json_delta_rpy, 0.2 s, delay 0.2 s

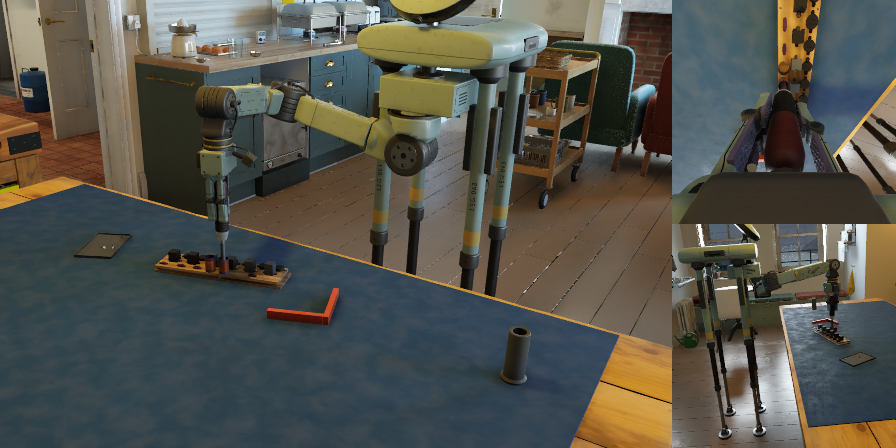R 634 -272 174, -1 0 -100, -95 -32 1, 30. Base. Camera 1696 678 707, -79 -48 -37, -53 85 2

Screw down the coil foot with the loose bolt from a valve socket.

{"arm": {"position": {"x": 0.7, "y": 0.2, "z": 6.0}, "grip": 0.00}}
